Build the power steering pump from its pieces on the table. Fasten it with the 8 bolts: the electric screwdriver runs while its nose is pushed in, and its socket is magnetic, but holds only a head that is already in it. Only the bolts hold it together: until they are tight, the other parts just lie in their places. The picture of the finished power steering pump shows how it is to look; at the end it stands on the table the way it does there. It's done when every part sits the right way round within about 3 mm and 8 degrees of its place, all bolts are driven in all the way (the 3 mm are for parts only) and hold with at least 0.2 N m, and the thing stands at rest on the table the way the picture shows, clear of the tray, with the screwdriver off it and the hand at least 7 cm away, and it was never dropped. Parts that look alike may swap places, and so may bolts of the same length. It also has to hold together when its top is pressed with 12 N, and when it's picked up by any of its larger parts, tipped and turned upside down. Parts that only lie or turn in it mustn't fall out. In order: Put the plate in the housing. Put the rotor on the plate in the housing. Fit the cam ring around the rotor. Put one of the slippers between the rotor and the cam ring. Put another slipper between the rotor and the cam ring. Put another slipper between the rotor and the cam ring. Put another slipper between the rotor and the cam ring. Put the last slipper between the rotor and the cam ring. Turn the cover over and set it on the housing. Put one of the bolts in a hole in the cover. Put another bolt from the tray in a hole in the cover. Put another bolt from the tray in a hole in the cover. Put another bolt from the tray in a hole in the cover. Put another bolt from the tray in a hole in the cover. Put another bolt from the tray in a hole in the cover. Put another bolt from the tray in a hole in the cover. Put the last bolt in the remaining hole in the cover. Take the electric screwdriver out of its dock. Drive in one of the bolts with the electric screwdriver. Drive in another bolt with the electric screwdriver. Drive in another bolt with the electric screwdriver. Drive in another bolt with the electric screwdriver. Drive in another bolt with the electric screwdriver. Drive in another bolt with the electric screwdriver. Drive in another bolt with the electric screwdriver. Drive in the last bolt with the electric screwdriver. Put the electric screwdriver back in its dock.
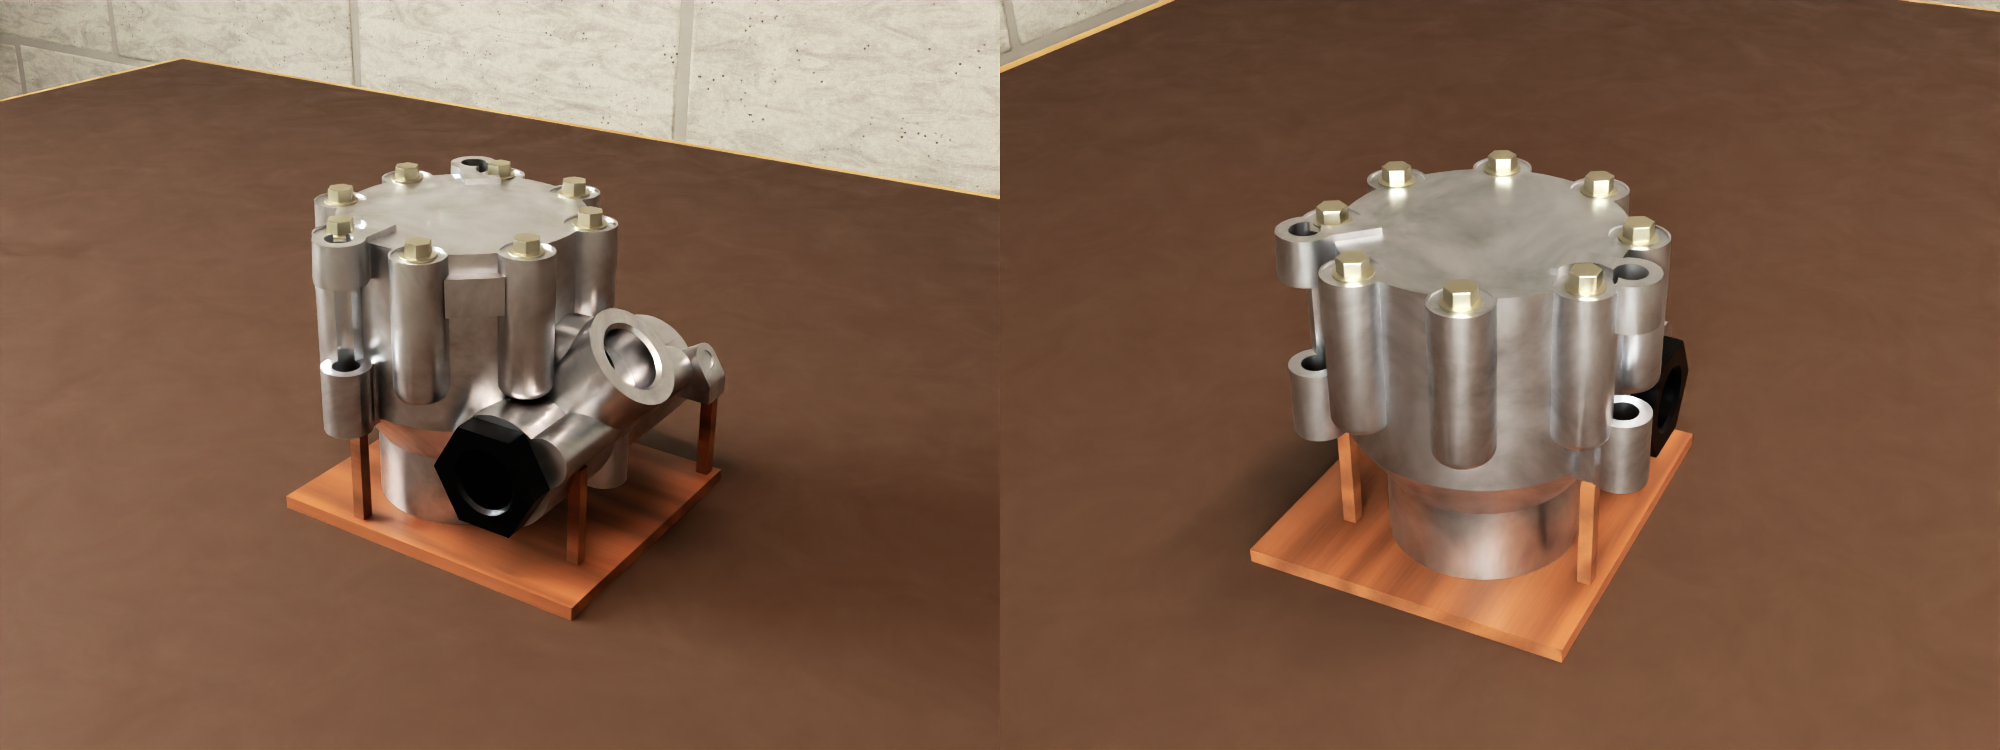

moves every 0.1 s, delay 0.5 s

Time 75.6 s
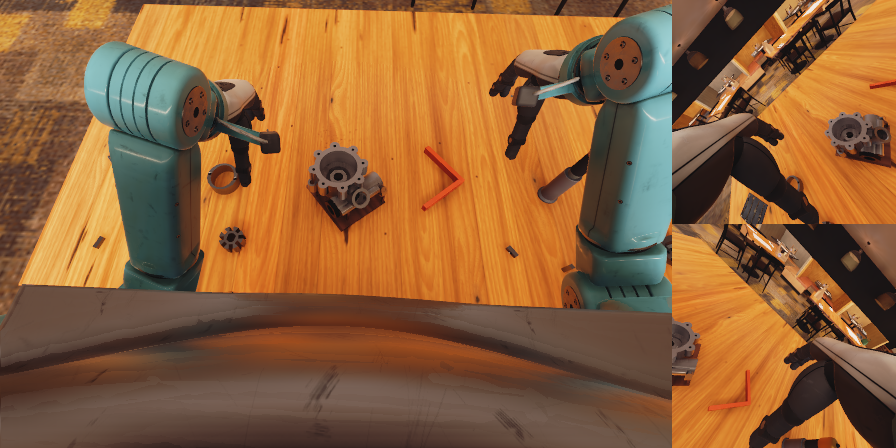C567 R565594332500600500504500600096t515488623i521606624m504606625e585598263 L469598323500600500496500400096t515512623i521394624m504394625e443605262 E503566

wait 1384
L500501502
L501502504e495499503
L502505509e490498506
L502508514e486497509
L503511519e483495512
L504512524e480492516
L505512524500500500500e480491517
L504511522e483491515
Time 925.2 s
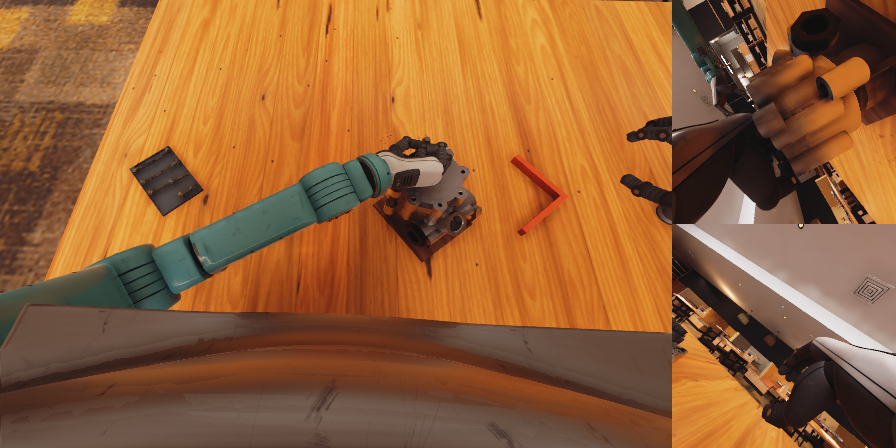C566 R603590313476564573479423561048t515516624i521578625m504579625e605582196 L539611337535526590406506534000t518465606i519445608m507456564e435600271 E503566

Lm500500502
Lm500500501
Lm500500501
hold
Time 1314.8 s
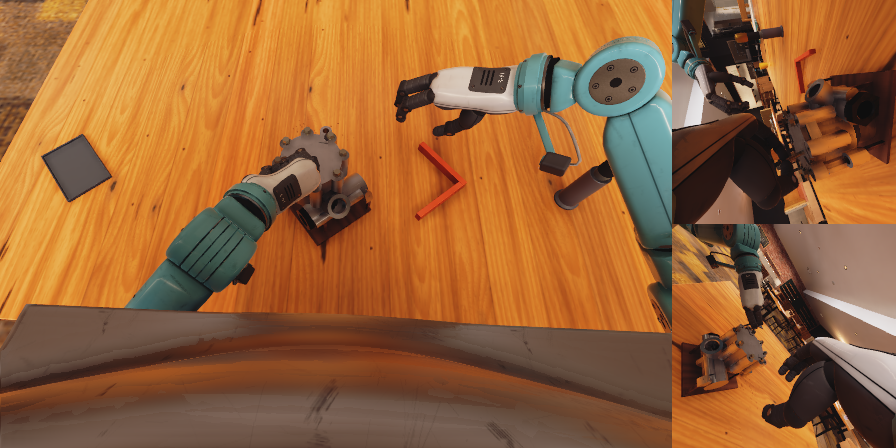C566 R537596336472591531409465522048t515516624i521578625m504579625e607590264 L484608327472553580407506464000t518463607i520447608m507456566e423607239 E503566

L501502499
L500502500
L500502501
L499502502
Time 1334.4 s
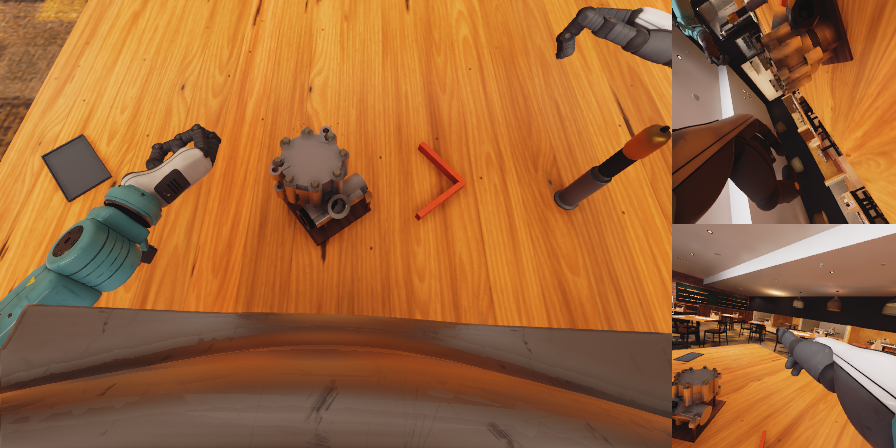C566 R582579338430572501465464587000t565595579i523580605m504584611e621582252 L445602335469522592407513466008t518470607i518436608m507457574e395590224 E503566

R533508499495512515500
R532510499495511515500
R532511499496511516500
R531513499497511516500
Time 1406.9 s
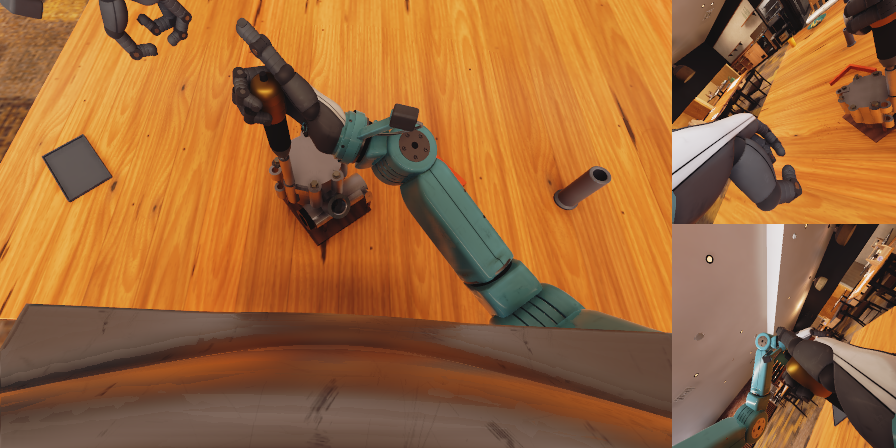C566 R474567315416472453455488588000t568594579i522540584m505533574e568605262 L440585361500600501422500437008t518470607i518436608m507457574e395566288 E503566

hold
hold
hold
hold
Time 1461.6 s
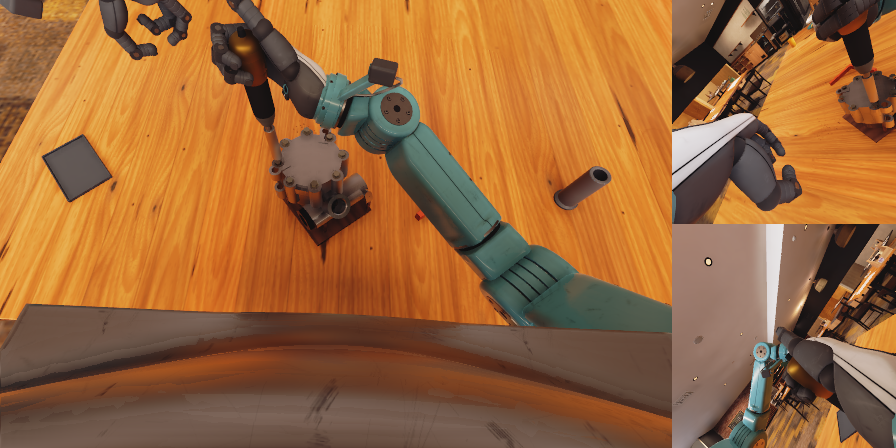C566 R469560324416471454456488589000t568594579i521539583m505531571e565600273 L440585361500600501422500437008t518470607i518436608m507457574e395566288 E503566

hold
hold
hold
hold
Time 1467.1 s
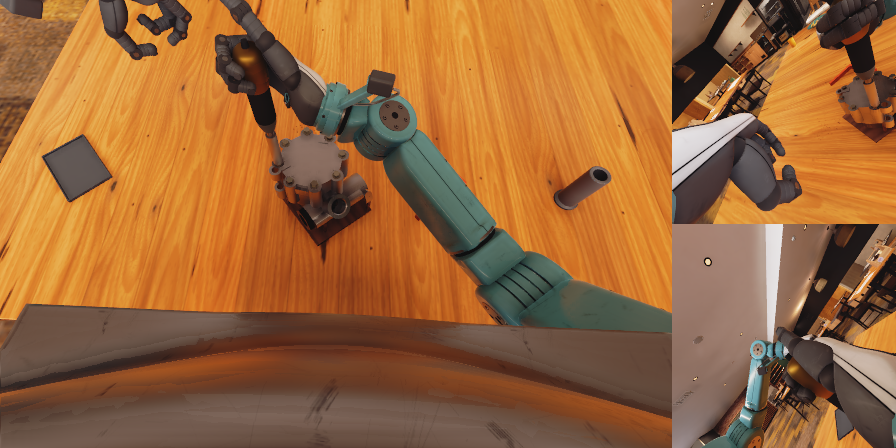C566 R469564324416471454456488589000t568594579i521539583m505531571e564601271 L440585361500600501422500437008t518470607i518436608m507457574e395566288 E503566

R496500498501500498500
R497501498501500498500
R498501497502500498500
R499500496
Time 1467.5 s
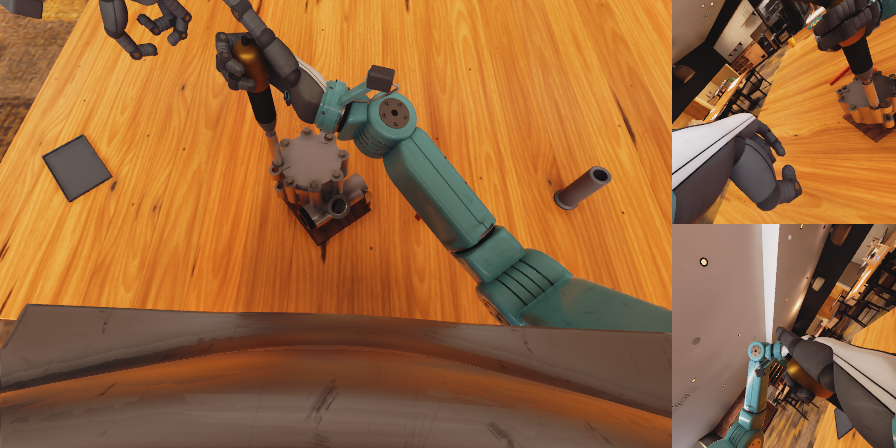C566 R469564326416470455456490589000t568594579i521539583m505531571e564601272 L440585361500600501422500437008t518470607i518436608m507457574e395566288 E503566

R499499496503500499500
R500500496503500500500
R501500497
R502499497502500501500
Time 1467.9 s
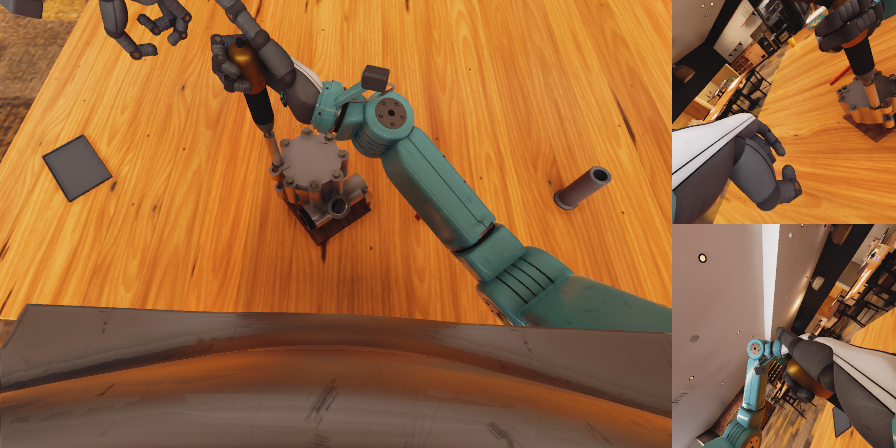C566 R467565325415472454455490589000t568594579i521539583m505531571e564600272 L440585361500600501422500437008t518470607i518436608m507457574e395566288 E503566

R503499498
R504499498501500501500
R504499498501500502500
R503499499500500502500
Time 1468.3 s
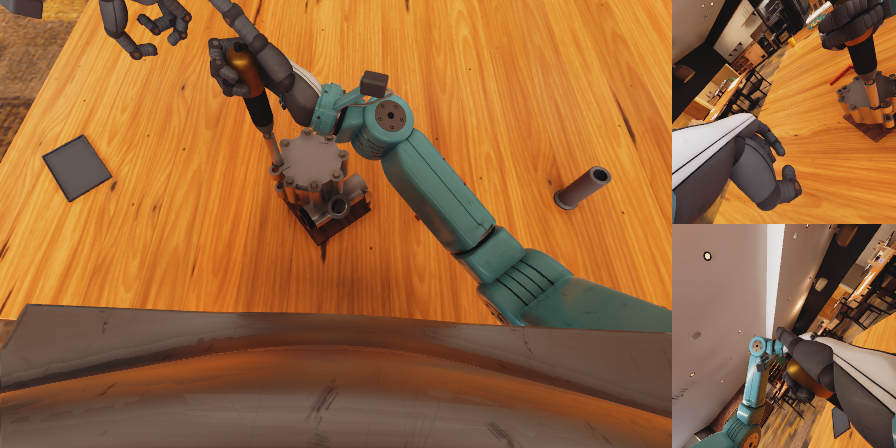C566 R467565323415474454455487589000t568594579i521539583m505531571e564601272 L440585361500600501422500437008t518470607i518436608m507457574e395566288 E503566

R503499501500500502500
R503499502499500501500
R503499503499500501500
R502499503499500501500
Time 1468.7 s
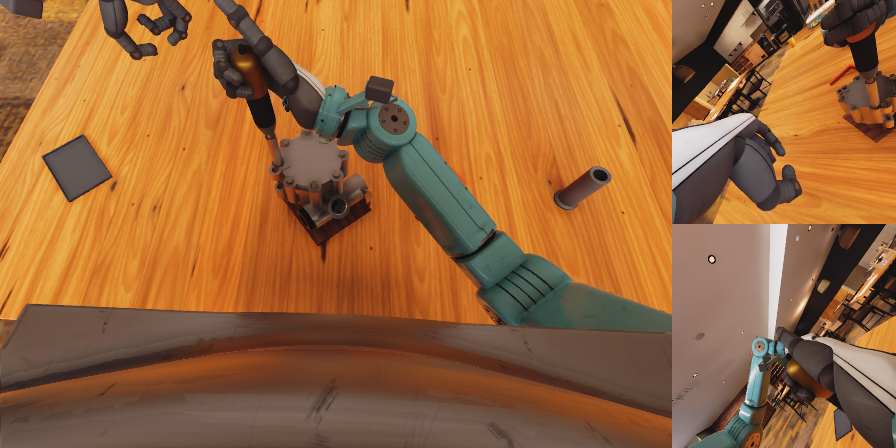C566 R469565322416473453456485588000t568594579i521539583m505531571e564602270 L440585361500600501422500437008t518470607i518436608m507457574e395566288 E503566

R501499503499500500500
R500499503498500500500
R500499503
R500499503499500499500
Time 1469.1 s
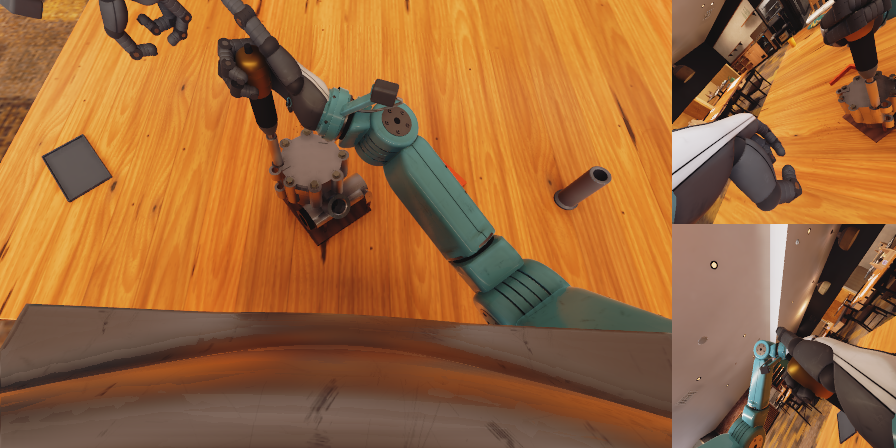C566 R470564323416470454456485589000t568594579i521539583m505531571e563602269 L440585361500600501422500437008t518470607i518436608m507457574e395566288 E503566

hold
R500500500
hold
R499501499
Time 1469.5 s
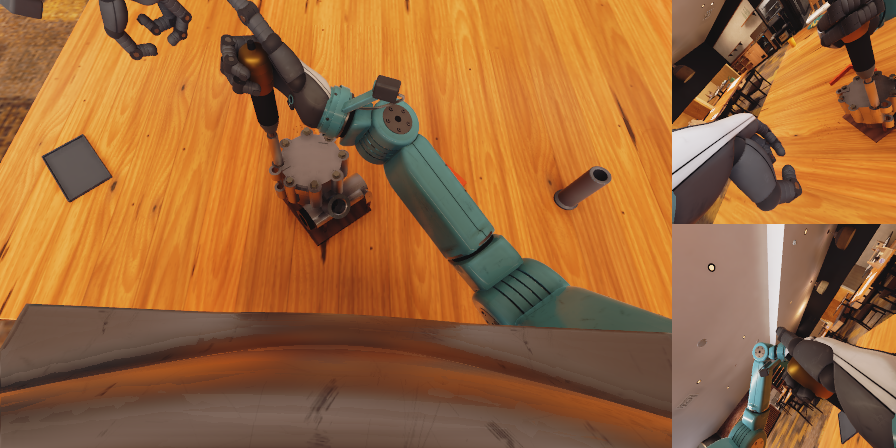C566 R470564324417468455457486589000t568594579i521539583m505531571e563602269 L440585361500600501422500437008t518470607i518436608m507457574e395566288 E503566

hold
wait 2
R500501500
hold
hold
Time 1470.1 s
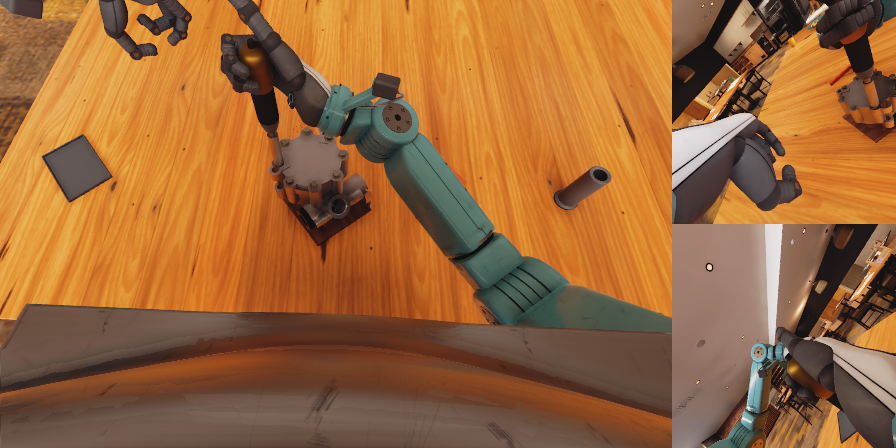C566 R470564325417468455456487589000t568594579i521539583m505531571e563602270 L440585361500600501422500437008t518470607i518436608m507457574e395566288 E503566

R499501500
hold
hold
R500502500
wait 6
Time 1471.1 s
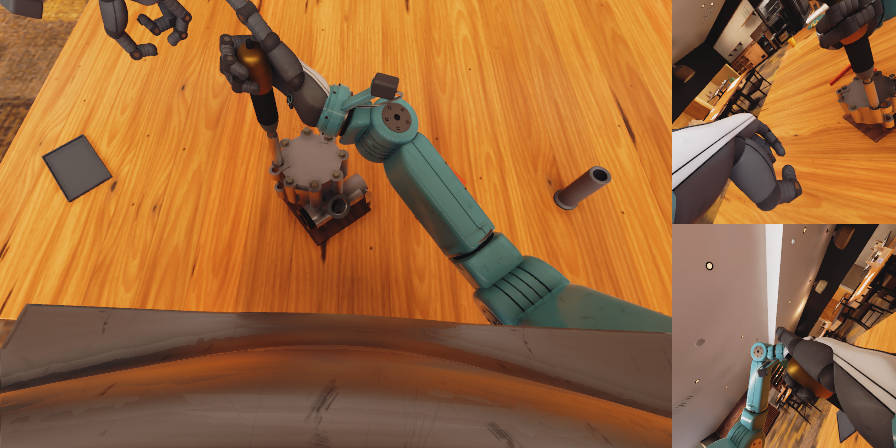C566 R470564325416469455456487589000t568594579i521539583m505531571e563602270 L440585361500600501422500437008t518470607i518436608m507457574e394566288 E503566

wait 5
R500502500500500500500
hold
R499502500
hold
hold
R500503500
hold
hold
hold
R499503500
R499503500499500499500
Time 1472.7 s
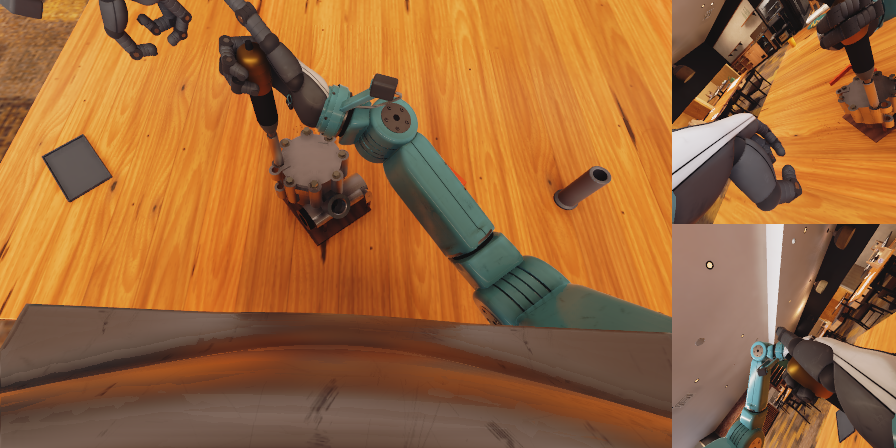C566 R470564325416470454456487589000t568594579i521539583m505531571e563602270 L440585361500600501422500437008t518470607i518436608m507457574e394566288 E503566

hold
R500500500500500500500
hold
hold
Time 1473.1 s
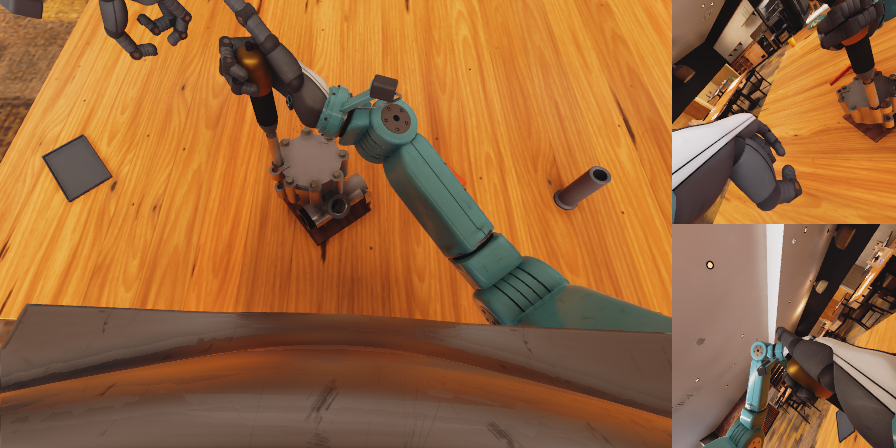C566 R470565324416470454456487589000t568594579i521539583m505531571e563602270 L440585361500600501422500437008t518470607i518436608m507457574e395566288 E503566

hold
R500501500
hold
hold
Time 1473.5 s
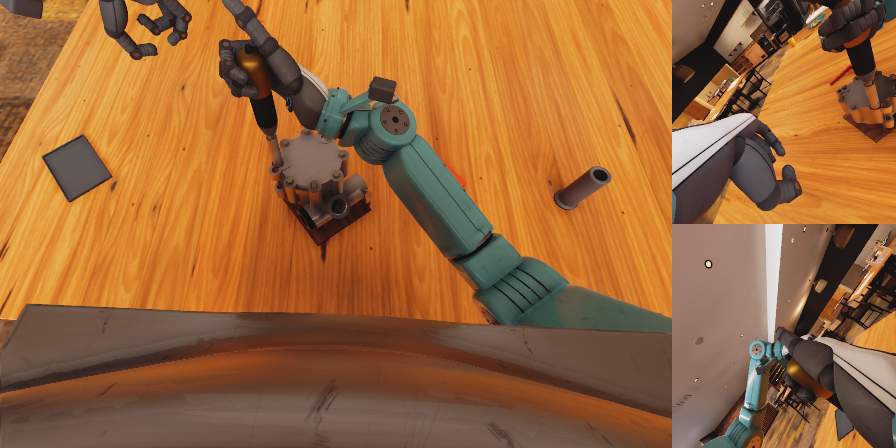C566 R469565324416470454456487589000t568594579i521539583m505531571e563602269 L440585361500600501422500437008t518470607i518436608m507457574e395566288 E503566

R500502500500500499500
hold
hold
R500502500
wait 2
R500502500
hold
R499502500
hold
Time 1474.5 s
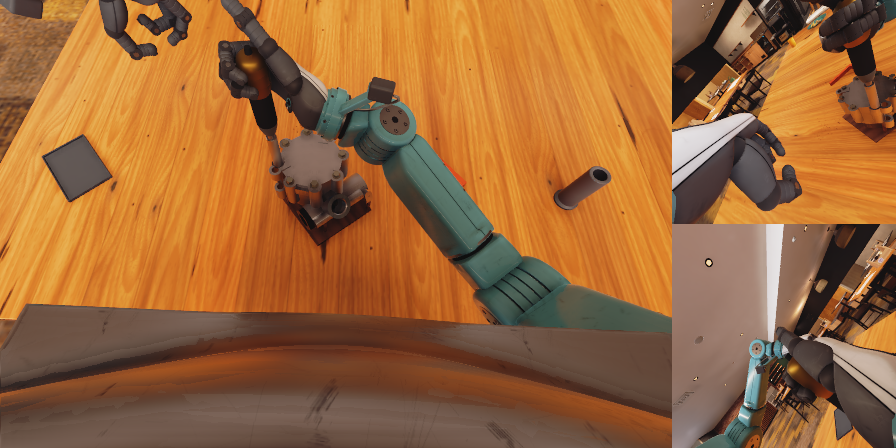C566 R469566324416471454456487589000t568594579i521539583m505531571e563602270 L440585361500600501422500437008t518470607i518436608m507457574e395566288 E503566

R500503500
R500503500500500500500
hold
hold
R500503501i501500492m500503492
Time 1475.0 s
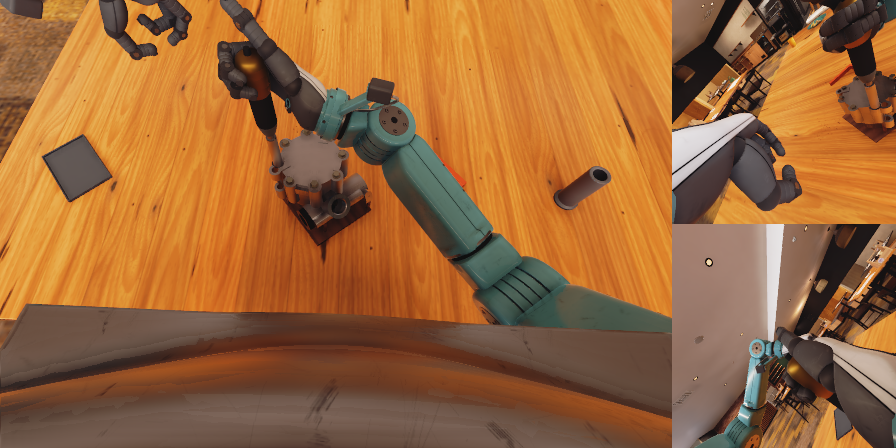C566 R469566324416471454456487589000t568594579i521539583m505531571e563602270 L440585361500600501422500437008t518470607i518436608m507457574e395566288 E503566

hold
hold
R500503501
R501504500
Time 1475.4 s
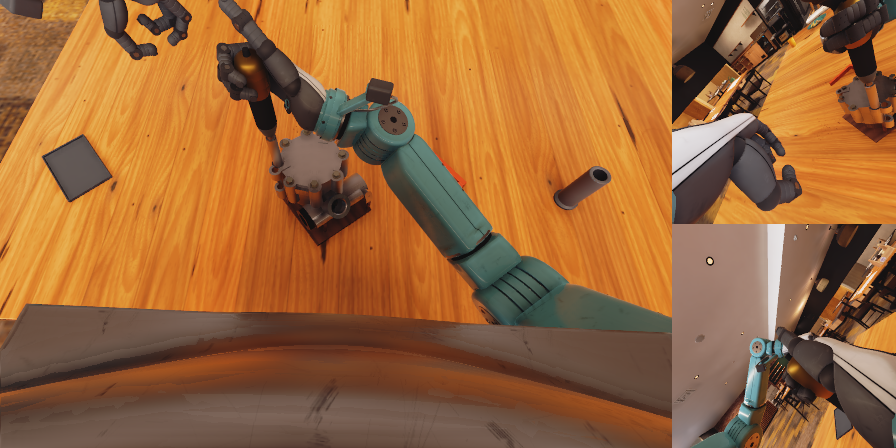C566 R469566324416471453455487588000t568594579i521539582m505531571e563602270 L440585361500600501422500437008t518470607i518436608m507457574e395566288 E503566

R501504500
hold
R500504501
hold
R500504501
hold
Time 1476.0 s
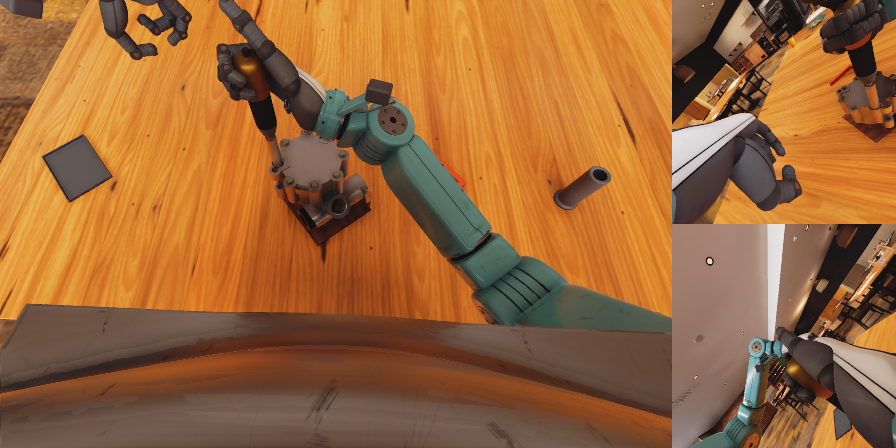C566 R469566324416472454456487589000t568594579i522539582m505531571e562602270 L440585361500600501422500437008t518470607i518436608m507457574e395566288 E503566

R500504501
R500504501499500500500
hold
hold
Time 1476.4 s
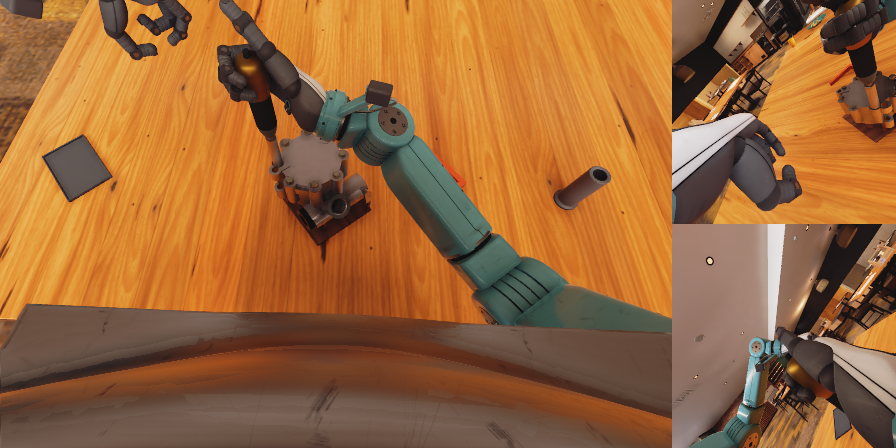C566 R469567324416472454456486589000t568594579i522539582m505531571e562602270 L440585361500600501422500437008t518470607i518436608m507457574e395566288 E503566

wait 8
R501502501
R501499501e503500501
R501494501
R501487502
R504482505i500500492
R509482511
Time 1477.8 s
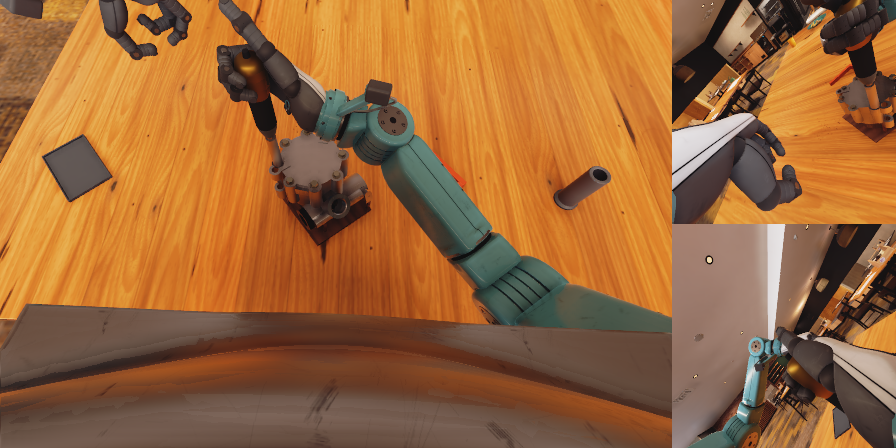C566 R469567324416472453455487588000t568594579i522539582m505531571e563602270 L440585361500600501422500437008t518470607i518436608m507457574e394566288 E503566

R515489518
R519495525
R520498527
R518501524
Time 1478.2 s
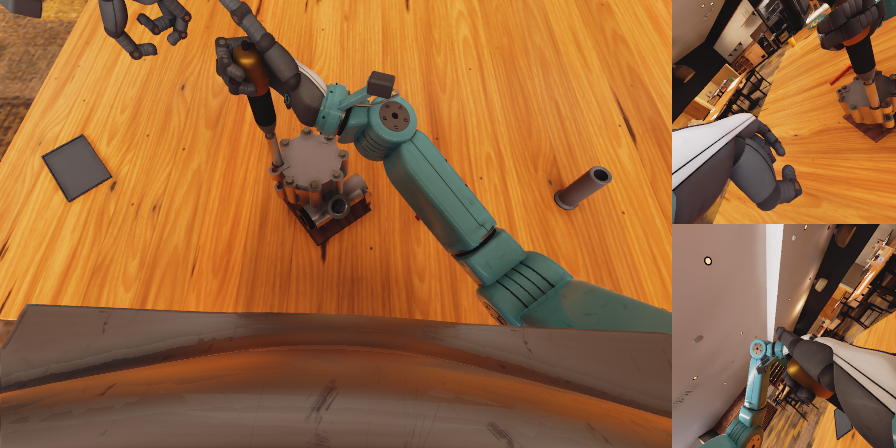C566 R469563324416471454456487589000t568594579i522538582m505531571e564601271 L440585361500600501422500437008t518470607i518436608m507457574e395566288 E503566

R514502519
R508504511
R503504505
hold
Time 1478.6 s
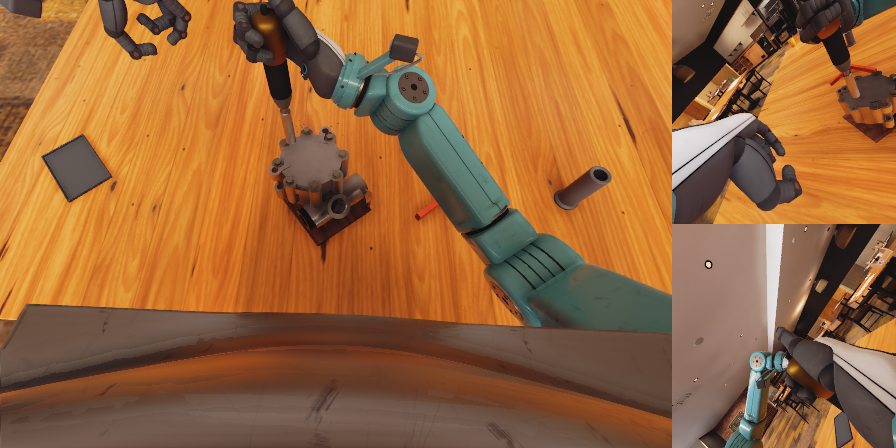C566 R476559333416471454456487589000t568594579i521538582m505530571e566598276 L440585361500600501422500437008t518470607i518436608m507457574e394566288 E503566

hold
hold
hold
hold
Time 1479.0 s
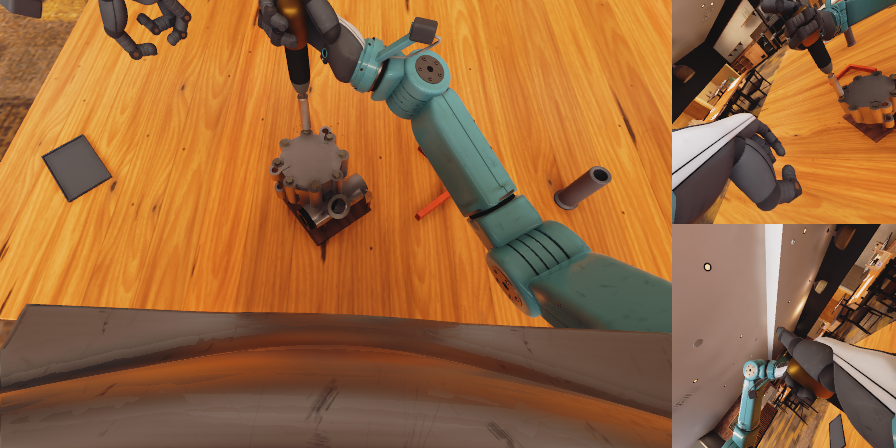C566 R481561339416471454456487589000t568594579i521538582m505530571e566596279 L440585361500600501422500437008t518470607i518436608m507457574e394566288 E503566

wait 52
R500500500
R499502499
R499503499501501500500
R499504500
R500504500
R500504500
R500506500
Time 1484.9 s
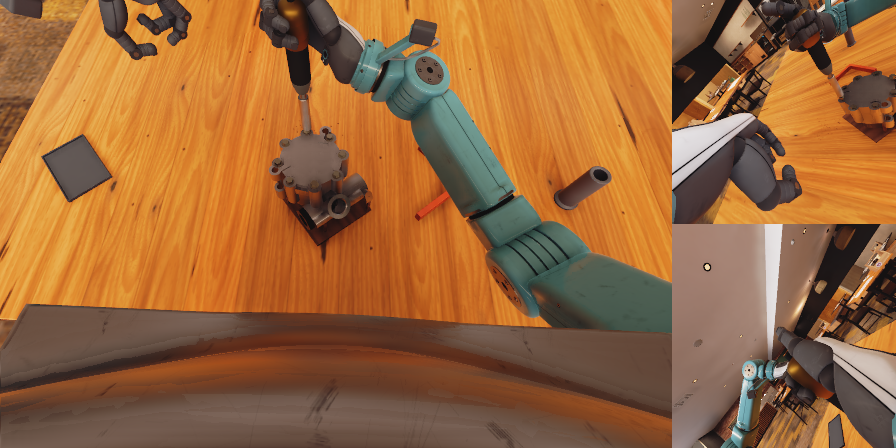C566 R481561340416471454456487589000t568594579i521538582m505530571e566596279 L440585361500600501422500437008t518470607i518436608m507457574e395566288 E503566

R500507500
R500507500
R500508501
hold
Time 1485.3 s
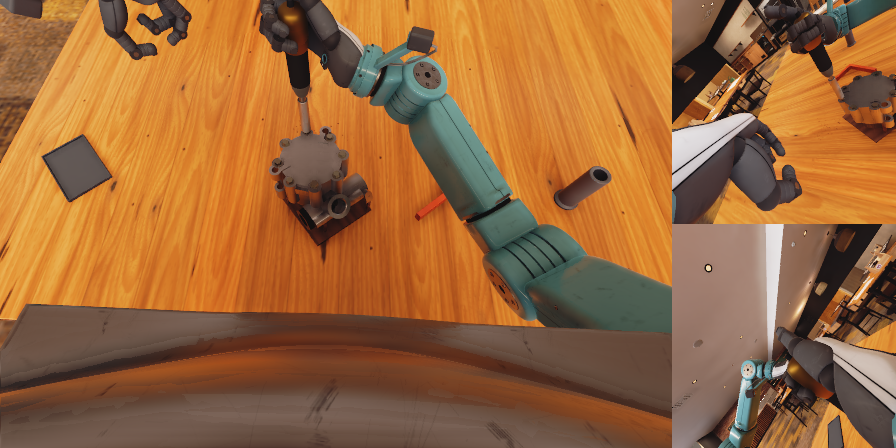C566 R480563340416471454457486589000t568594579i521538582m505530571e565597278 L440585361500600501422500437008t518470607i518436608m507457574e395566288 E503566

R500505501
hold
hold
R500504500
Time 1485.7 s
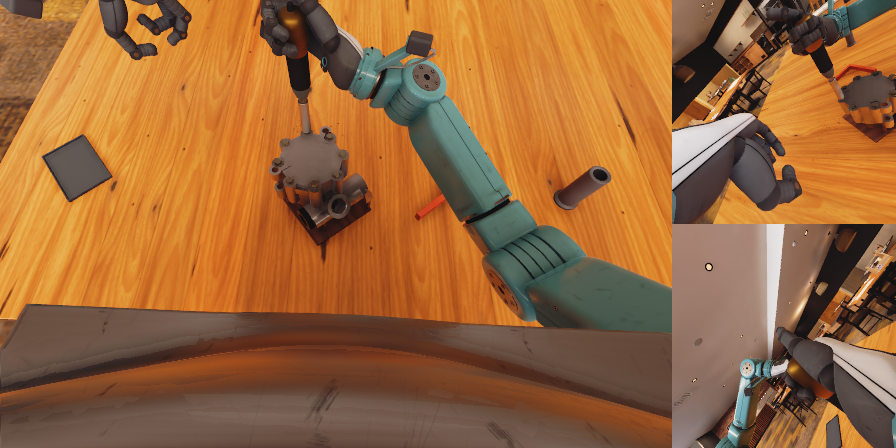C566 R480564340416472454456486589000t568594579i521538582m505531571e565597278 L440585361500600501422500437008t518470607i518436608m507457574e395566288 E503566

R500505500
hold
hold
hold
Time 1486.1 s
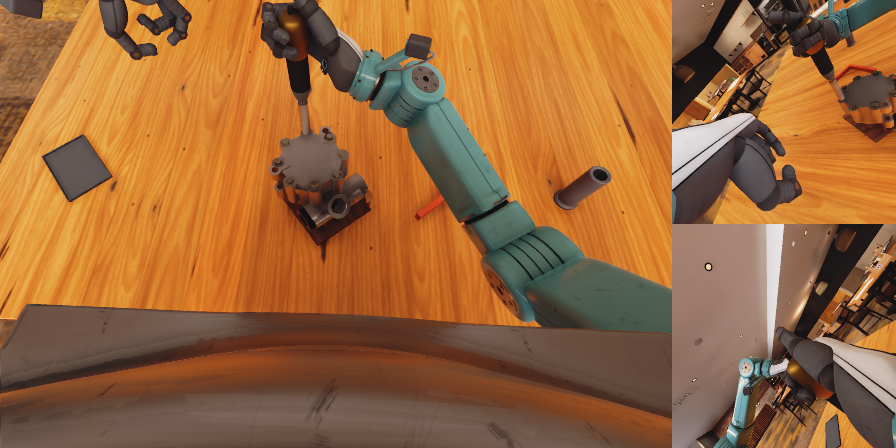C566 R480565340416472454456486589000t568594579i521538582m505530571e565597278 L440585361500600501422500437008t518470607i518436608m507457574e395566288 E503566

R500505501
hold
hold
R500505500
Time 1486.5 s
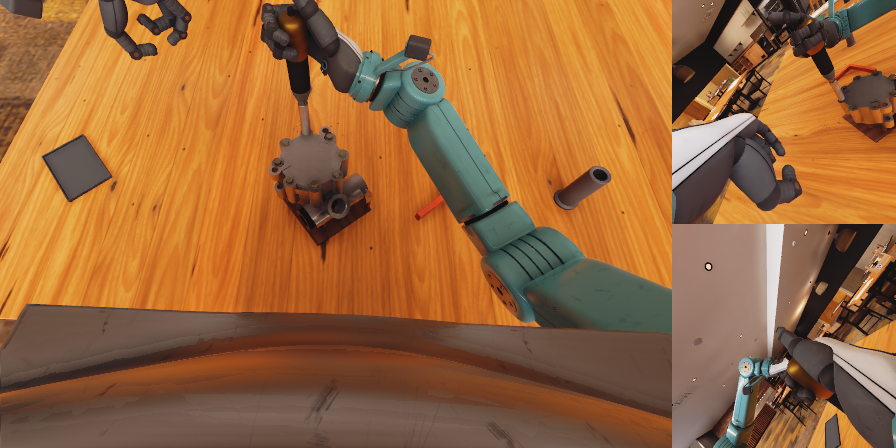C566 R480565340416472454456486589000t568594579i521538582m505530571e565597278 L440585361500600501422500437008t518470607i518436608m507457574e395566288 E503566

hold
hold
hold
hold
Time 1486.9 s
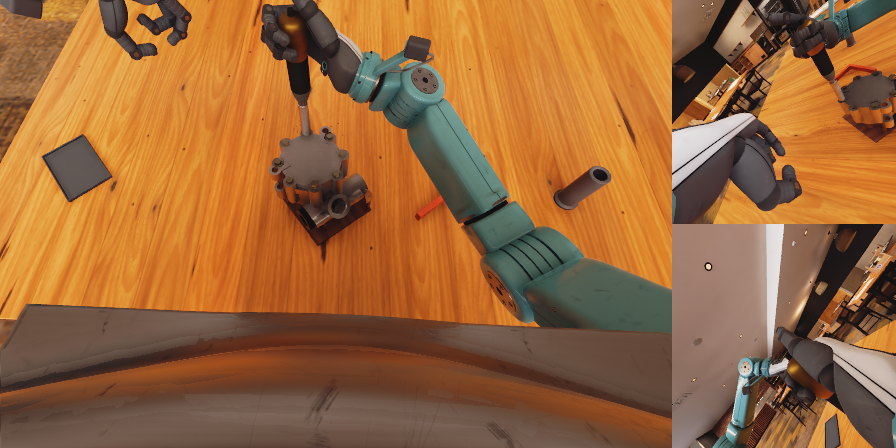C566 R480566340416472454456486589000t568594579i521538582m505530571e564597278 L440585361500600501422500437008t518470607i518436608m507457574e395566288 E503566

R500505501
hold
R500505500
R500505500
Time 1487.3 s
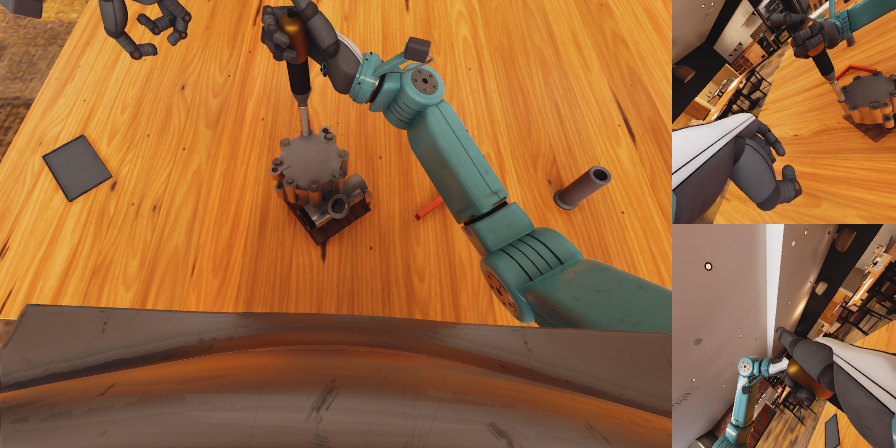C566 R480566340416472454456486589000t568594579i521538582m505530571e564597278 L440585361500600501422500437008t518470607i518436608m507457574e395566288 E503566

R500506500
hold
hold
Rm500503492
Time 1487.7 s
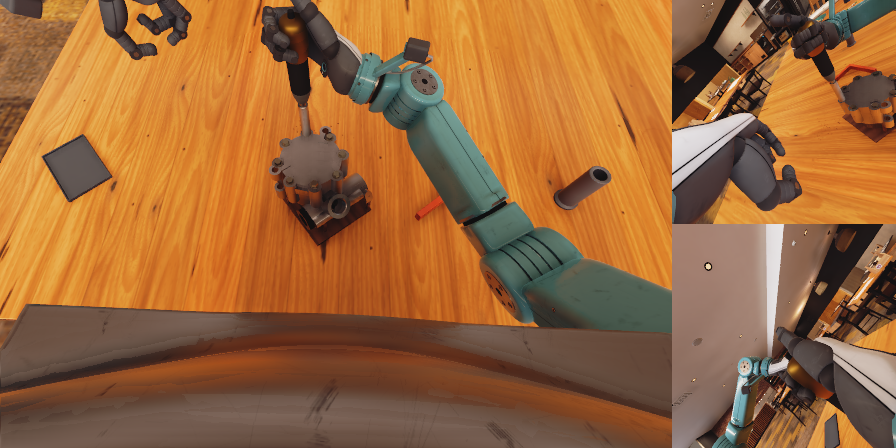C566 R480566340416472454456486589000t568594579i521538582m505530571e564597278 L440585361500600501422500437008t518470607i518436608m507457574e395566288 E503566

hold
hold
R501505501
hold
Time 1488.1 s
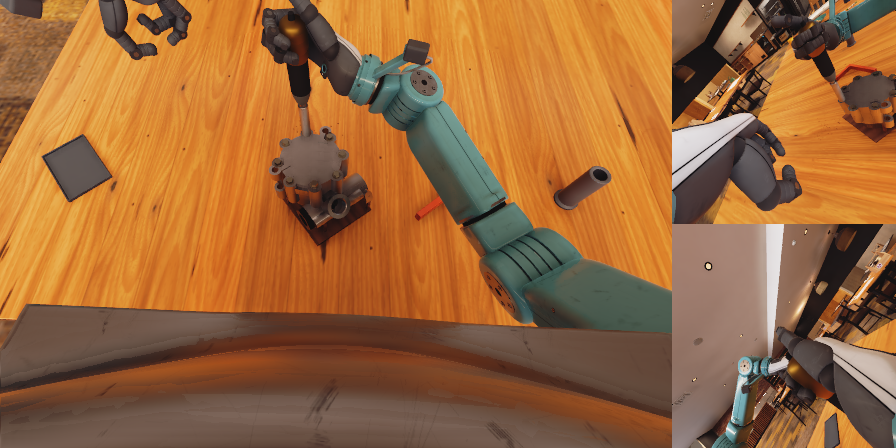C566 R480567340416472454456486589000t568594579i521538582m505530570e564597278 L440585361500600501422500437008t518470607i518436608m507457574e394566288 E503566

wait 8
R500503500
R500499500
R501493499
R501486498e508497503
R502481492
R503485482
R504492474
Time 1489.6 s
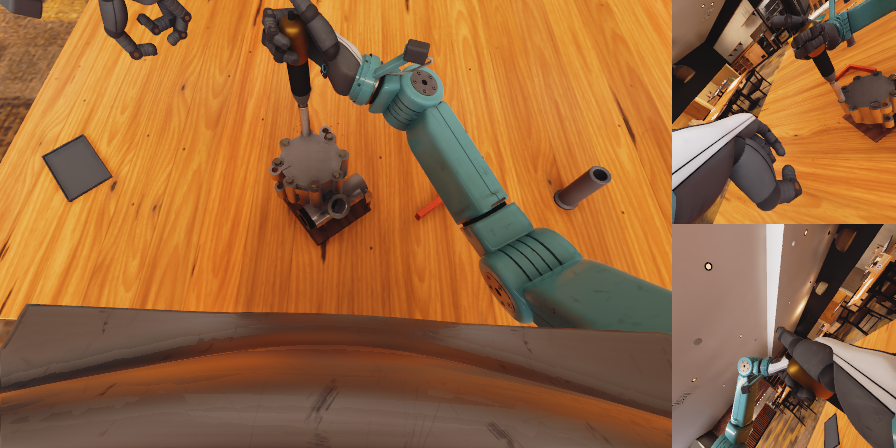C566 R480566340416472454456486589000t568594579i521538582m505530570e564597278 L440585361500600501422500437008t518470607i518436608m507457574e395566288 E503566

R505496468
R506498465
R506499464
R505500467
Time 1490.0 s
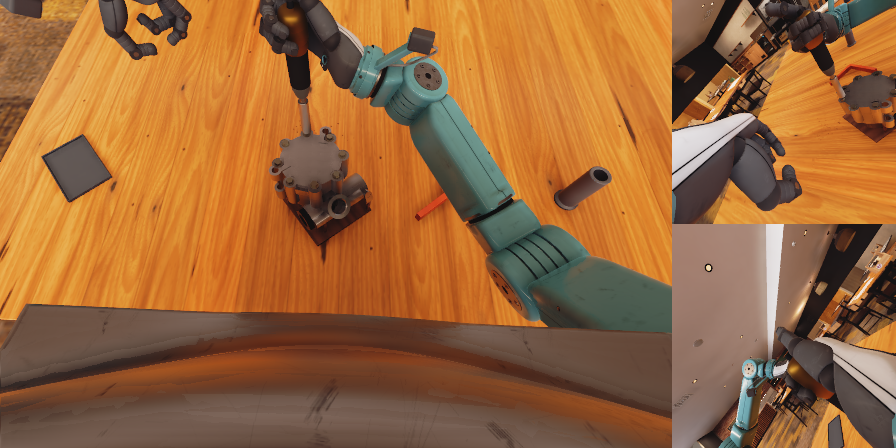C566 R481561338416471454457486589000t568594579i521538582m505530570e567597278 L440585361500600501422500437008t518470607i518436608m507457574e395566288 E503566

R504502471
R503503478
R502504488
R500504495
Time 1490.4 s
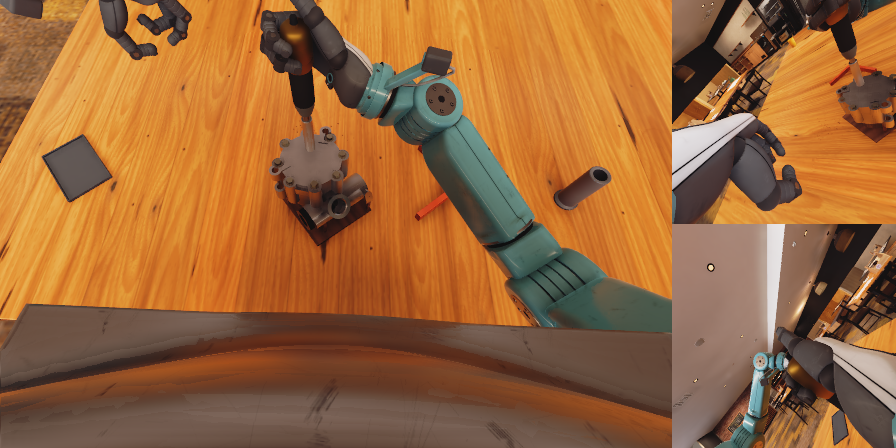C566 R483560326416471455457487589000t568594579i521538582m505530570e574601271 L440585361500600501422500437008t518470607i518436608m507457574e395566288 E503566

hold
hold
hold
hold
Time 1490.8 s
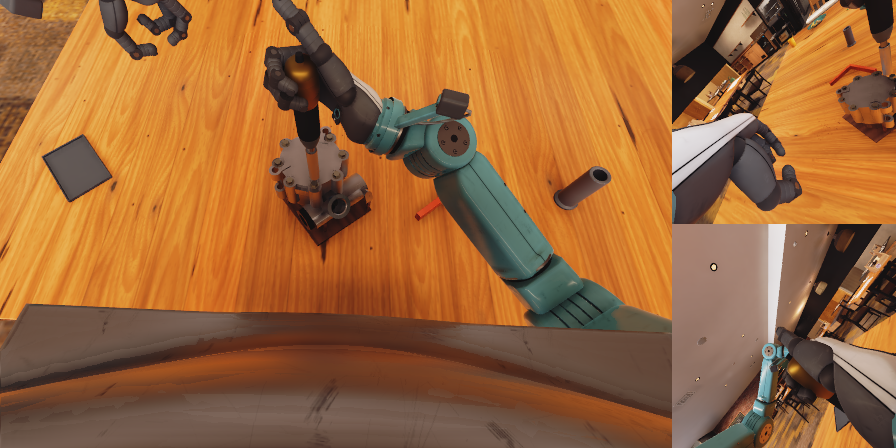C566 R484560314416471455457487589000t568594579i521538582m505530570e579604262 L440585361500600501422500437008t518470607i518436608m507457574e395566288 E503566

hold
hold
hold
hold
hold
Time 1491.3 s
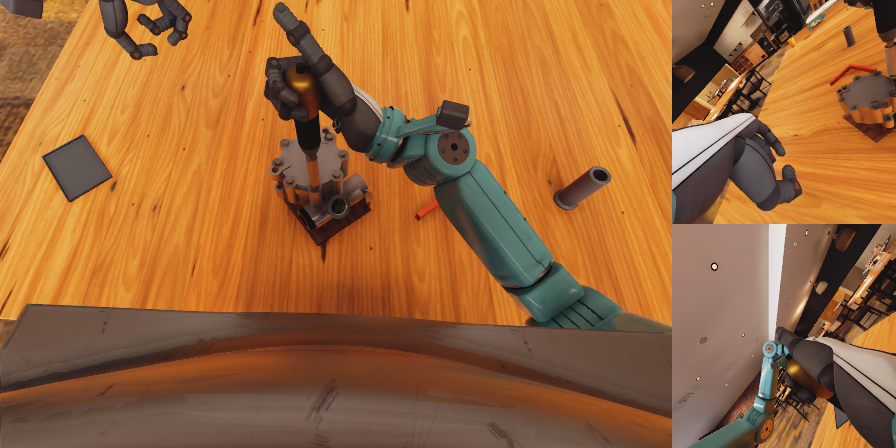C566 R484561312416471455457487589000t568594579i521538582m505530570e579604261 L440585361500600501422500437008t518470607i518436608m507457574e395566288 E503566

R500500500
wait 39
R500500500
R500501500
R500503501
R500504501
R500504500
R500504500
R500506500
R500507501
R500507501
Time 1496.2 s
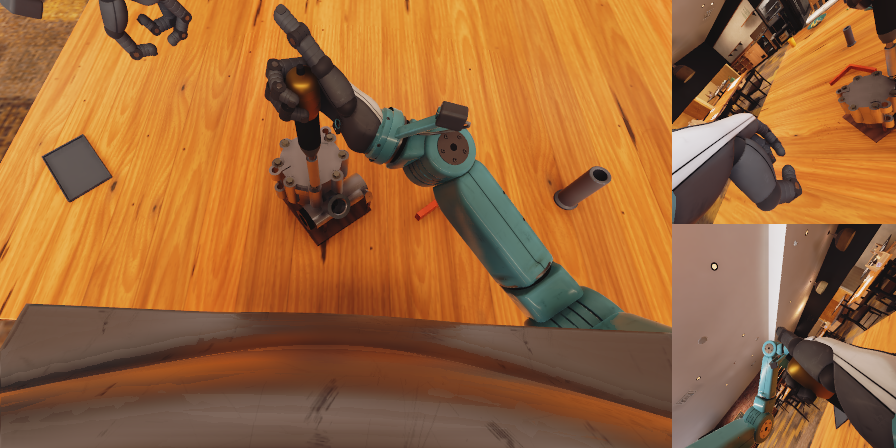C566 R484562313416471454456487589000t568594579i521538582m505530570e579604261 L440585361500600501422500437008t518470607i518436608m507457574e395566288 E503566

R500507501
R500507501
R501508501
hold
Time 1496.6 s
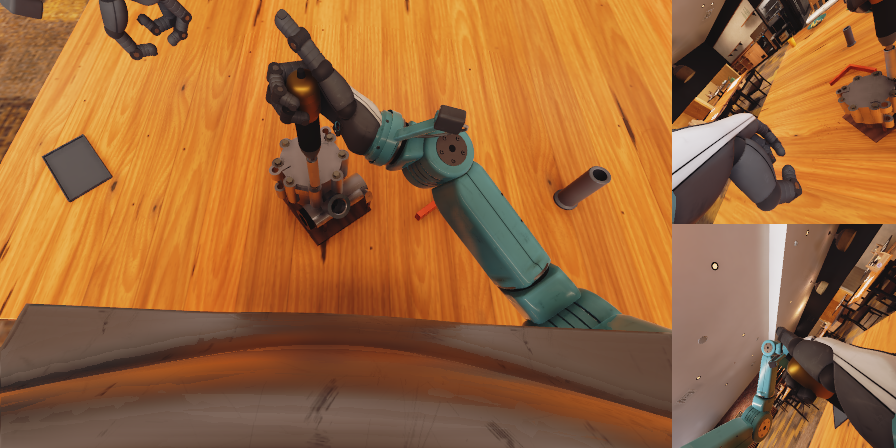C566 R484563313416471454456486589000t568594579i521538582m505530570e578605260 L440585361500600501422500437008t518470607i518436608m507457574e395566288 E503566

R500504500
hold
R500504501
R500504501
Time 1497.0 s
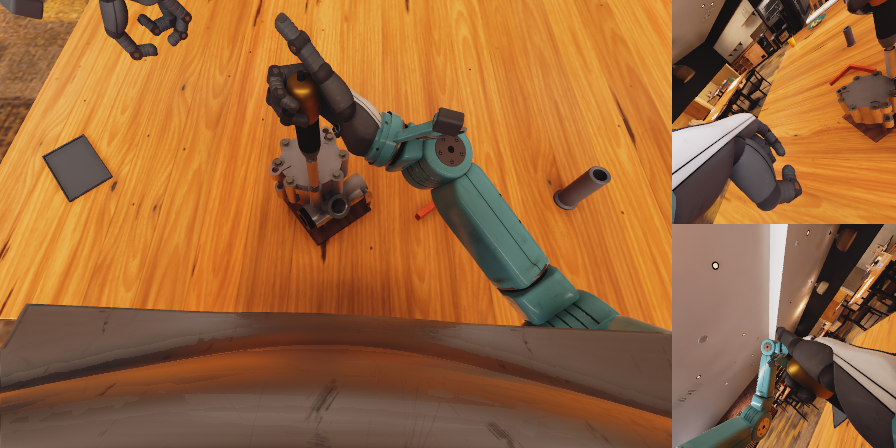C566 R481562312416472454457486589000t568594579i521538582m505530570e575603259 L437583361500600501422500438008t518470607i518436608m507457574e391564288 E503566

hold
R500505500
hold
hold
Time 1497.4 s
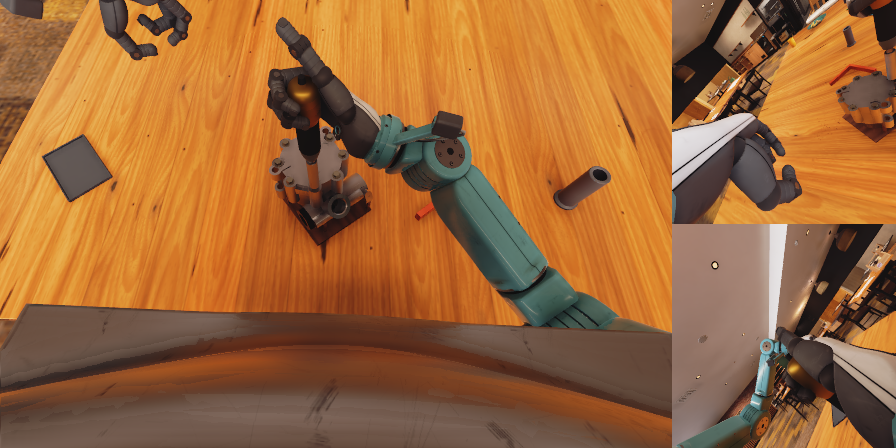C566 R484565313416472454456486589000t568594579i521538582m505530570e578605259 L440585361500600501422500437008t518470607i518436608m507457574e395566288 E503566

R500504501
hold
R500504501
hold
